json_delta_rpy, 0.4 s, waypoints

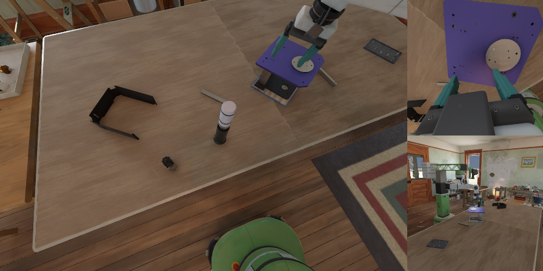R 792 -228 168, 10 8 -99, -65 -75 -13, 81. Base. Head -20 68. Camera 495 176 520, 34 -13 -93, -34 -94 0

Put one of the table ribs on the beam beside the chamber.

{"arm": {"position": {"x": 21.4, "y": 98.7, "z": -11.1}, "rotation": {"roll": -1.3, "pitch": -15.8, "yaw": 29.8}, "grip": 0.36}, "head": {"pan": -0.1, "tilt": 0.0}}
